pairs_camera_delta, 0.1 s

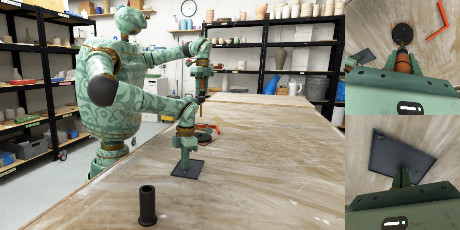R 46 187 832, -1 97 22, 32 22 -92, 2. L 141 -113 1089, -1 97 22, 82 -12 55, 32. Base. Camera 385, 0 -97 -23

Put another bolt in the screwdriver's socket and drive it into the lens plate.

R: position x=+0 y=+1 z=+0 rotation rx=+0.0 ry=+0.0 rz=+0.1 grip=-2 | L: position x=+0 y=-1 z=+0 grip=-10
